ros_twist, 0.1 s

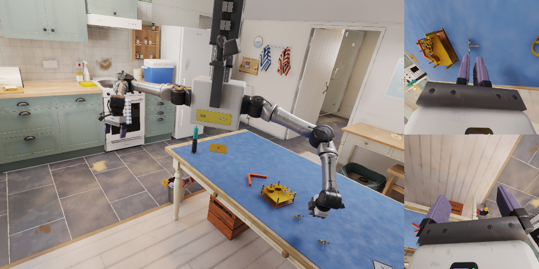R 330 -499 342, 17 -3 -98, -17 -99 0, 94. L 341 594 119, -53 -8 -84, 85 4 -53, 12. Base. Camera 1403 170 884, -91 -16 -39, -21 97 10

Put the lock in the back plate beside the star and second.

right_twist: {linear: {x: 0.000, y: 0.000, z: 0.000}, angular: {x: 0.00, y: 0.00, z: 0.00}}
right_gripper: {position: 0.094}
left_twist: {linear: {x: -0.023, y: -0.041, z: -0.056}, angular: {x: 0.08, y: 0.20, z: 0.45}}
left_gripper: {position: 0.012}
cmd_vel: {linear: {x: 0.000, y: 0.000}, angular: {z: 0.00}}
